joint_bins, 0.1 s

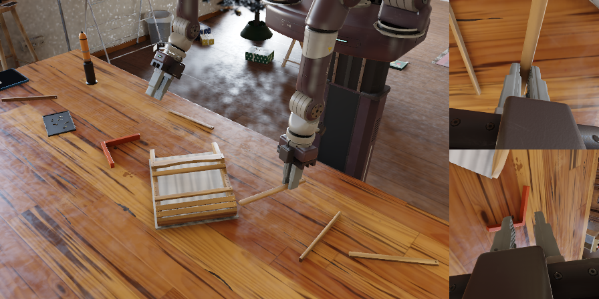R joints 31 36 51 90 -31 -36 -90, 465 -353 208, 63 -3 -77, 77 2 63, 28. L joints -8 55 36 84 -7 -1 -1, 431 137 111, 11 -2 -99, -26 -97 -1, 13. Torso joints 883. Base. Camera 1187 579 825, -61 -54 -58, -67 74 0

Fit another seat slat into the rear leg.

129 126 132 128 142 118 128 76 124 133 115 132 139 136 116 0 125 128 128 128
